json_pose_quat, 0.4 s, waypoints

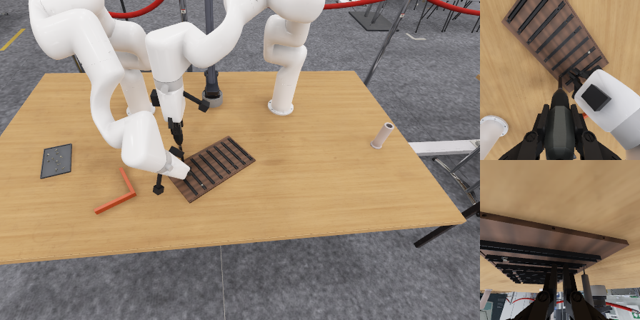R 447 -116 804, -43 36 -83, -65 -76 0, 8. L 396 -124 970, 0 0 -100, 99 -13 0, 30. Camera 1005 -18 1514, -63 11 -77, 11 99 6
{"right": {"position": [0.447, -0.116, 0.804], "rotation": [0.101, -0.897, 0.331, 0.276], "gripper": 0.008}, "left": {"position": [0.396, -0.124, 0.970], "rotation": [0.000, 0.751, 0.660, -0.003], "gripper": 0.030}}

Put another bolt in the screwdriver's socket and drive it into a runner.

{"right": {"position": [0.448, -0.117, 0.799], "rotation": [0.102, -0.897, 0.332, 0.275], "gripper": 0.009}, "left": {"position": [0.397, -0.125, 0.968], "rotation": [-0.005, 0.751, 0.660, -0.001], "gripper": 0.000}}
